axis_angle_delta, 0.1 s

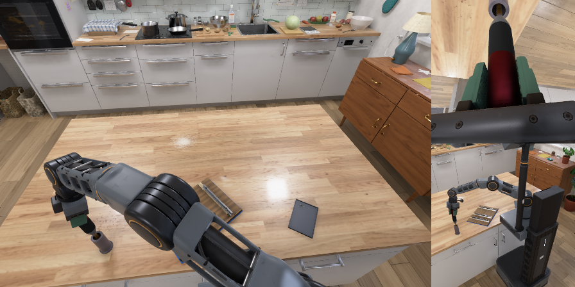R 364 553 239, -14 22 -97, -85 -53 0, 35. Base. Camera 23 161 829, 73 -5 -68, -7 -100 0

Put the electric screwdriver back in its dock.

position: -0.1 0.1 -2.1; rotation: 0.08 -1.00 -0.02 0.3; gripper: 2.5
base: 0.0 0.0 0.0
